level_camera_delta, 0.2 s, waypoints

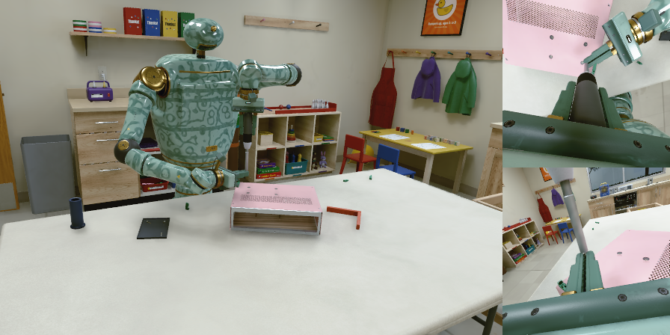R -7 440 1338, 74 5 67, 67 0 -74, 3. L -1 281 1346, 1 100 0, -100 1 9, 33. Base. Camera 600, 1 30 95, 100 -4 0

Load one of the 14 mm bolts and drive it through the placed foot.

R499499500500500500503 L500496500500500501467 B500500500
